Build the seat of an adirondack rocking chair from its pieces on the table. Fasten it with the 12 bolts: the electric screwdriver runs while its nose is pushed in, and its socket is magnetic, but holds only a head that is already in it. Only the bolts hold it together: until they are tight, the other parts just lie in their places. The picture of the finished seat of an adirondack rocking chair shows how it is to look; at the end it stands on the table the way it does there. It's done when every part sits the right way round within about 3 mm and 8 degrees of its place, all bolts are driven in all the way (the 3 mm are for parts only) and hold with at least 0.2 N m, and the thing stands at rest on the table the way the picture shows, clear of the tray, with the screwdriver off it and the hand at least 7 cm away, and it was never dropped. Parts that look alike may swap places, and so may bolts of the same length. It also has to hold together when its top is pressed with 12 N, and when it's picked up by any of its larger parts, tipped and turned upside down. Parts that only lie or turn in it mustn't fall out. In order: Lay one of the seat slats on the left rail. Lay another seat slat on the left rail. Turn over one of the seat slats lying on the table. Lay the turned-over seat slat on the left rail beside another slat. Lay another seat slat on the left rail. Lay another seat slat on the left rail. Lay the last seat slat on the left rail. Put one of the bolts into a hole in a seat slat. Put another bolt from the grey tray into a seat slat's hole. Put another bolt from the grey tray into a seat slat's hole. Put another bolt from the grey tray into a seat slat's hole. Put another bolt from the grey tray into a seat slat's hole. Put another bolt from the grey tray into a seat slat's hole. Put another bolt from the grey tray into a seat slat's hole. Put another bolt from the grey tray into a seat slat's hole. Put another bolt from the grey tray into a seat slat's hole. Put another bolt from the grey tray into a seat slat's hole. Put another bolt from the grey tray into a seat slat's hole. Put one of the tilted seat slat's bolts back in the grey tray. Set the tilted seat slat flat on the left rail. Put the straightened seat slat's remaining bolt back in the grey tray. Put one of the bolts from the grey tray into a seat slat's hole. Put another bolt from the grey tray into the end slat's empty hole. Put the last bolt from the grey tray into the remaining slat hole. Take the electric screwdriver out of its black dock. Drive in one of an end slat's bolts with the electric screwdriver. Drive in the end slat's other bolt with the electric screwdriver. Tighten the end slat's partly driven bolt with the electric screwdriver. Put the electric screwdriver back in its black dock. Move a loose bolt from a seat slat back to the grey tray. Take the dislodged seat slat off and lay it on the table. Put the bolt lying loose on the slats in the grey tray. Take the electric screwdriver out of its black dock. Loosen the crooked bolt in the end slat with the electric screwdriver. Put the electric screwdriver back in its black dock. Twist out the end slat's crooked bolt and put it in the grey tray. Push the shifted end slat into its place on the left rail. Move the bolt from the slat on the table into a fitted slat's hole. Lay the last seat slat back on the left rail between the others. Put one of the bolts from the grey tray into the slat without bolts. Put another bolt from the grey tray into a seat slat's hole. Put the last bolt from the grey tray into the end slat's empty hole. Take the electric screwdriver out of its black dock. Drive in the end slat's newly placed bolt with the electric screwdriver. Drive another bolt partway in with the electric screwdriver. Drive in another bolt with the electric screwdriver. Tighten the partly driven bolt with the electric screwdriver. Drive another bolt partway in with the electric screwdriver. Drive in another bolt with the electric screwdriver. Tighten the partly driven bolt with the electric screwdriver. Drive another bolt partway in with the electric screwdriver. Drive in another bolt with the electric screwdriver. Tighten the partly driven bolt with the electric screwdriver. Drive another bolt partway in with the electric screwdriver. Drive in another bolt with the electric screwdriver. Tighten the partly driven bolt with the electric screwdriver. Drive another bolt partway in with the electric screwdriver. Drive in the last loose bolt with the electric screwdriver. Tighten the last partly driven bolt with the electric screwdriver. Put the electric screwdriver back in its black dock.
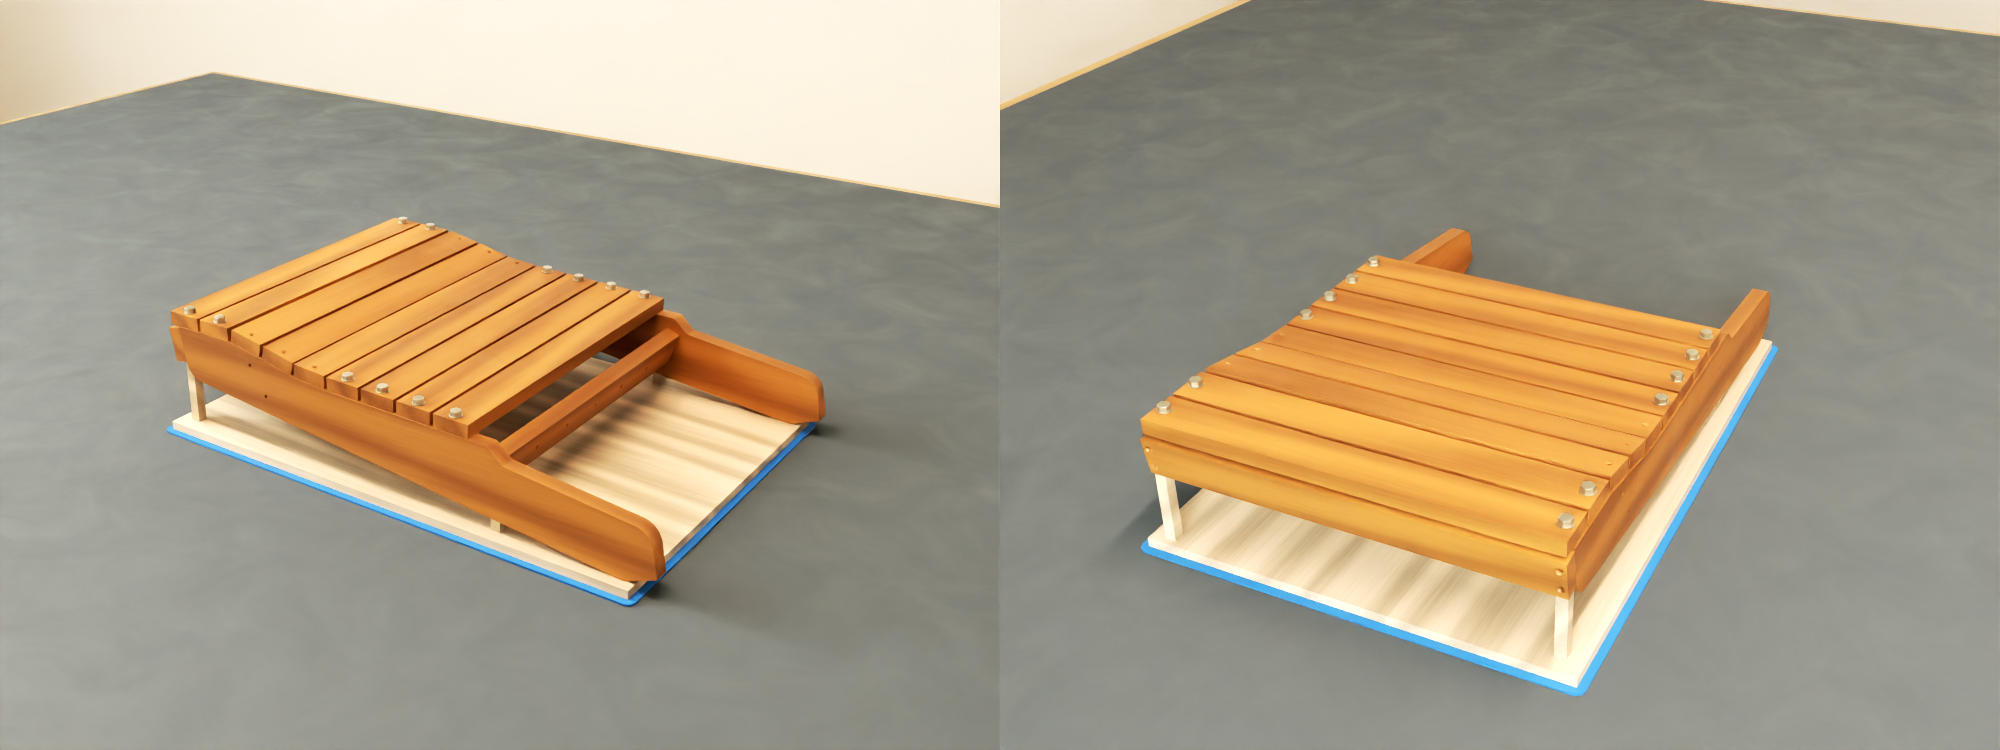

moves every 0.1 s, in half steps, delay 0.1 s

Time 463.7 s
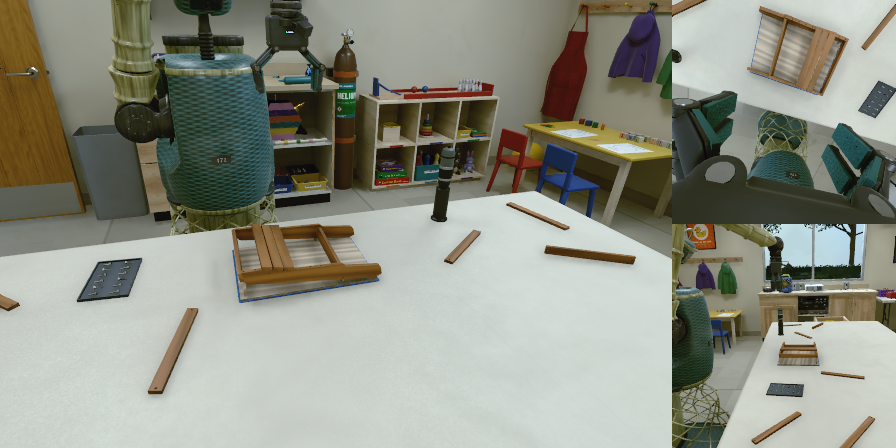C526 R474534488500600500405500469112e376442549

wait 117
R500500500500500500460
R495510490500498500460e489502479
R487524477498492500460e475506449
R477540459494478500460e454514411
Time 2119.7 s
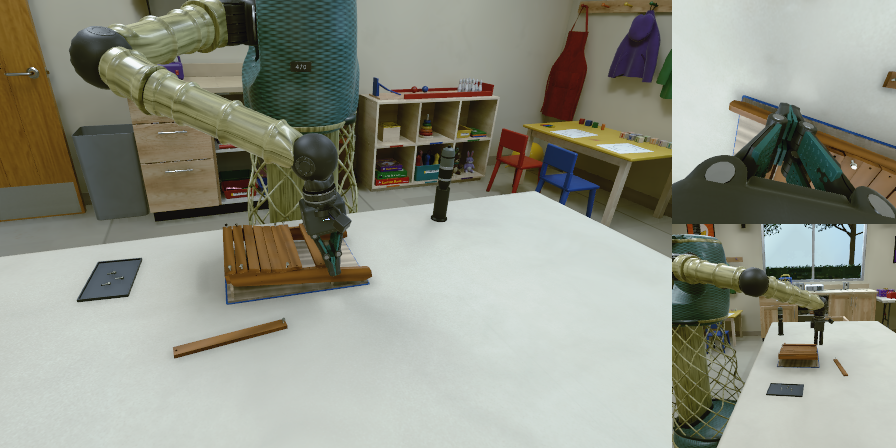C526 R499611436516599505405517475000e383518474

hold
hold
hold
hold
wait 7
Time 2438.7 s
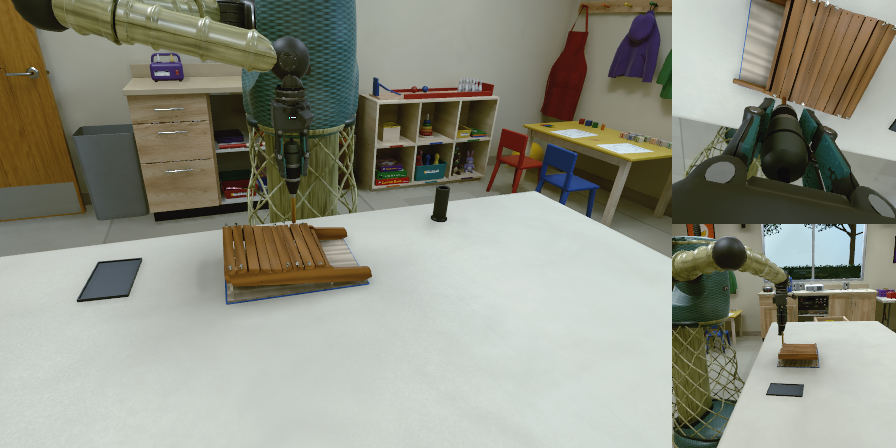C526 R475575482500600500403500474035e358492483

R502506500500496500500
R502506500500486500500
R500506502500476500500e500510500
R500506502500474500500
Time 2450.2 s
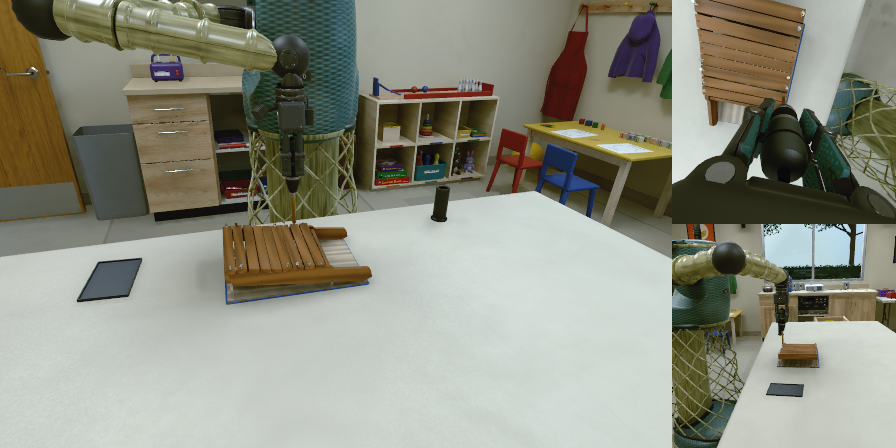C526 R475574482500600500473500596035e357496484

R502498502500398500500
R502498502500398500500
R500496500500398500500e500500498
R500498500500398500500
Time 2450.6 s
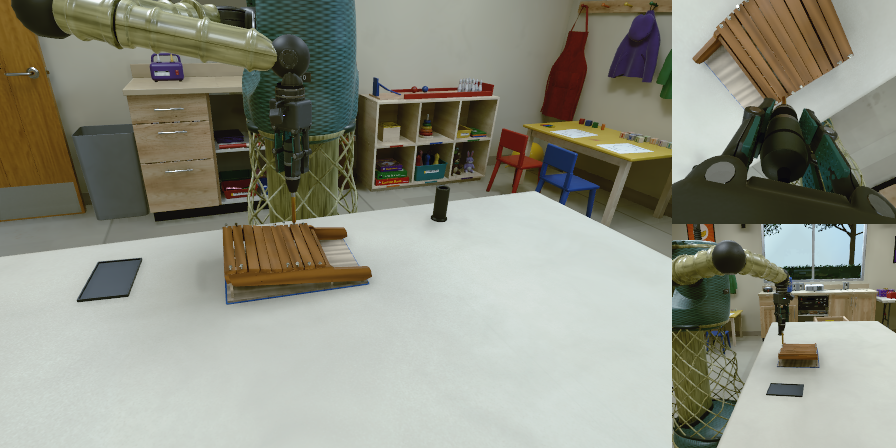C526 R475574482500600500413500550035e357495484

R500498500500398500500
R502500502500398500500e500502500
R502496500500398500500
R500496500500398500500e500502500
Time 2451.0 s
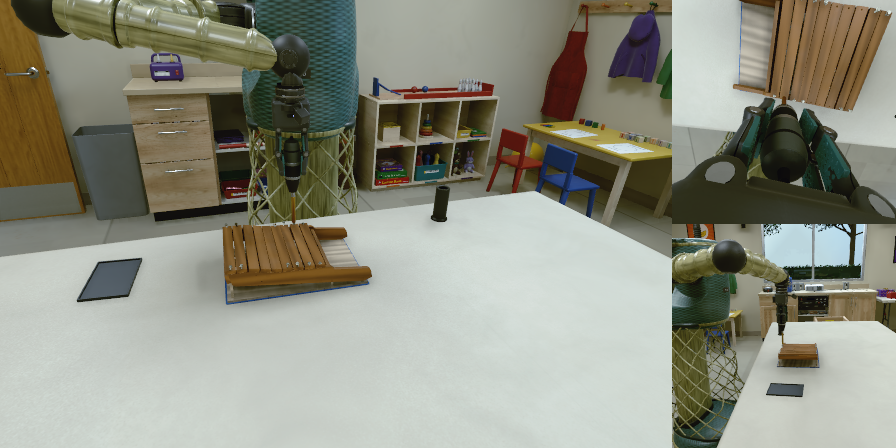C526 R475574482500600500403500476035e357495483

R500496500500400500500
R502498502500418500500
R502498502500438500500e500502500
R500498502500464500500
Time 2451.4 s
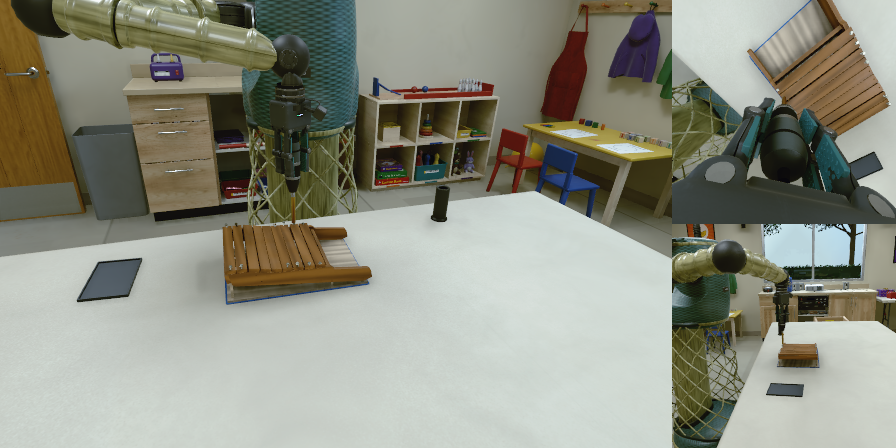C526 R476574482500600500442500419035e357494483

R500502502
R500502502500498500500
R500502502
hold
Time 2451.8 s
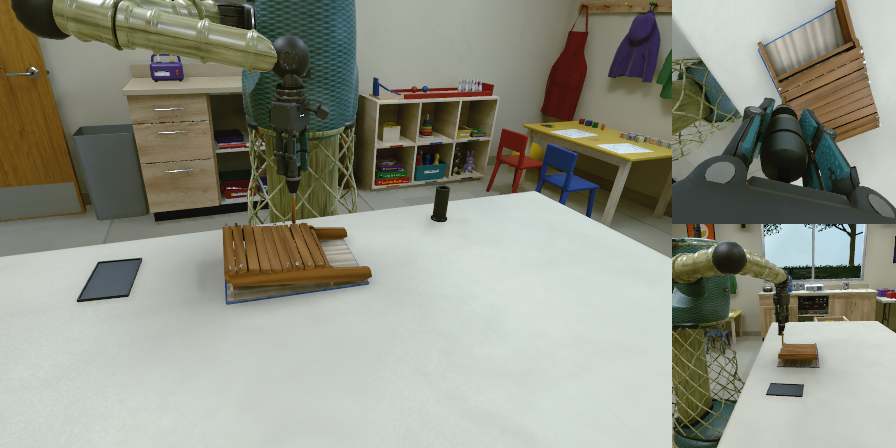C526 R475574483500600500456500410035e357495483

R498500502
R498498500
R500498498
hold
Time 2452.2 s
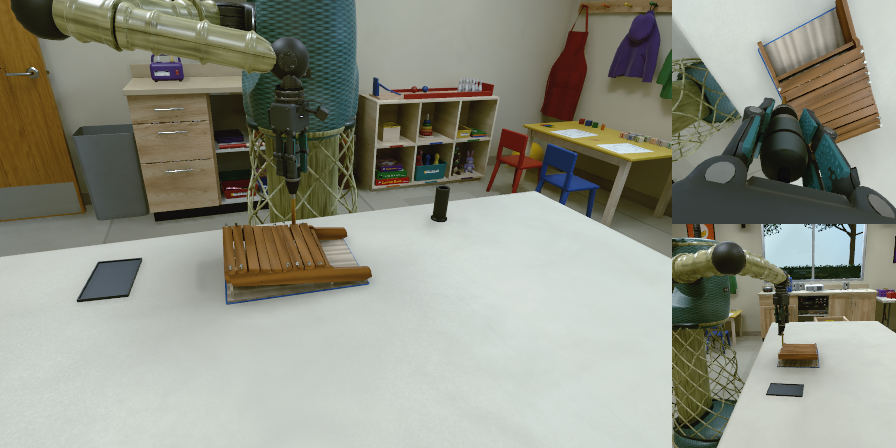C526 R475575483501600500456500410035e356496484

R504496498
R504496500
R504496502
R502496504
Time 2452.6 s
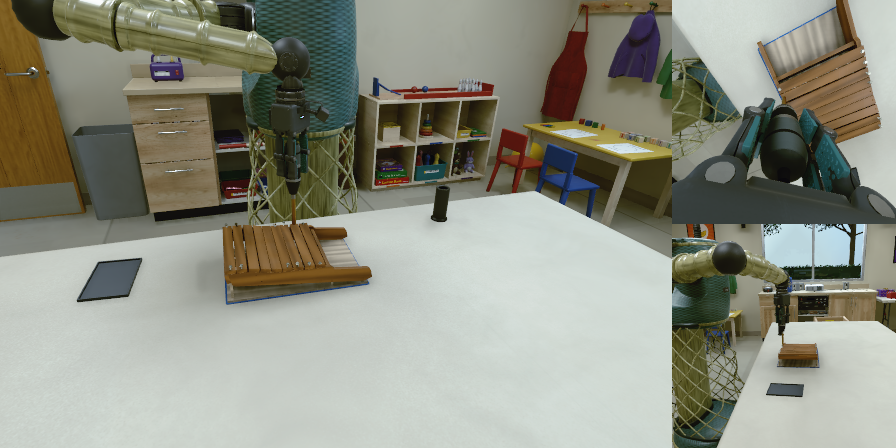C526 R476575482500600501456500410035e357496483

R500496506
R498498504
R498498502
R498498500
